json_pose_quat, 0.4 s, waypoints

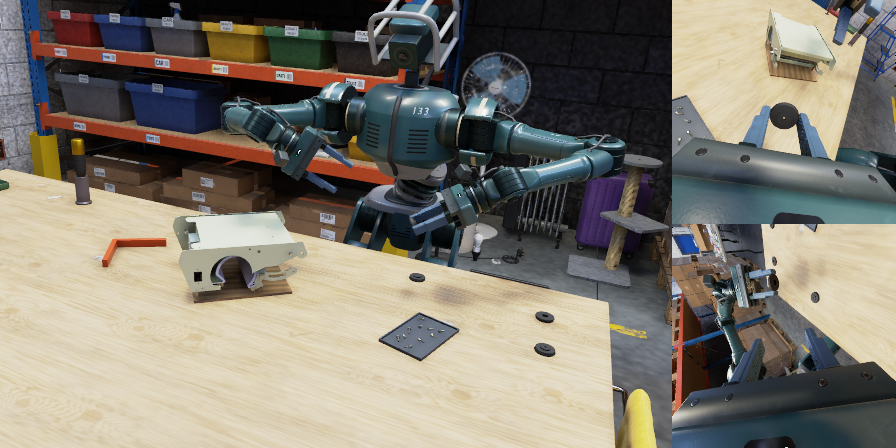R 466 -17 246, -33 81 -49, 22 -44 -87, 58. L 462 174 169, 31 -81 -49, -89 -43 14, 38. Base. Camera 1584 458 579, -86 -37 -35, -41 91 6
{"right": {"position": [0.466, -0.017, 0.246], "rotation": [0.496, -0.844, -0.184, 0.088], "gripper": 0.058}, "left": {"position": [0.462, 0.174, 0.169], "rotation": [0.317, 0.748, -0.431, 0.392], "gripper": 0.038}, "base": [0.000, 0.000, 0.000]}

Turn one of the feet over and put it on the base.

{"right": {"position": [0.492, 0.060, 0.232], "rotation": [0.672, -0.717, -0.123, 0.138]}, "left": {"position": [0.478, 0.115, 0.222], "rotation": [0.404, 0.611, -0.392, 0.557], "gripper": 0.028}}
